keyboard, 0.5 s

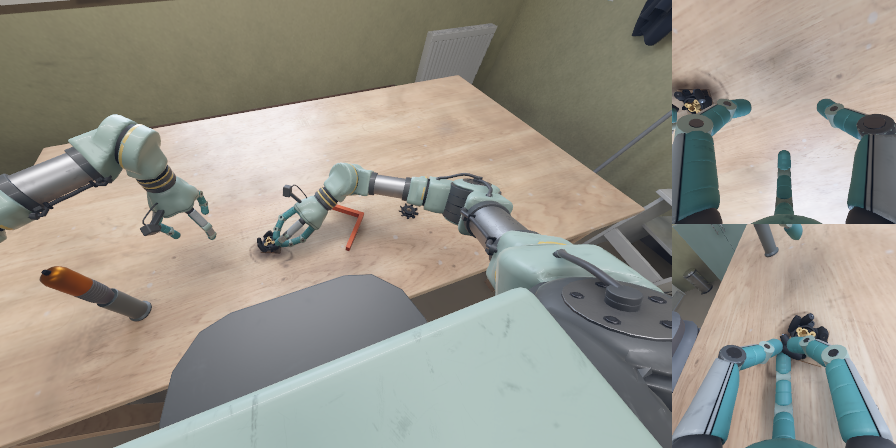R -146 543 328, -74 51 -44, 2 67 74, 8, tips 0 -11 146, 12 6 146, -10 5 146. L -345 489 335, 0 100 -1, -88 0 -47, 83, tips 0 50 147, 43 -25 146, -43 -24 146. Base. Camera 1347, 0 82 57, 100 0 0

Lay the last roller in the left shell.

R> f2 x8 thumb -1 1 -1 index 0 -1 0
